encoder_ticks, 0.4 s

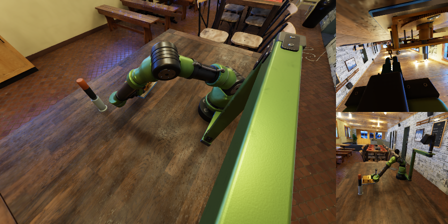R joints -54 58 -24 87 -75 104 -75, 408 80 92, 10 -97 -23, 99 11 -2, 8. Camera 19 441 534, 30 -46 -83, -84 -55 0
1438,2711,1772,3035,1193,3237,1189,8

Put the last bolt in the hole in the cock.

1439,2714,1774,3036,1195,3234,1195,0
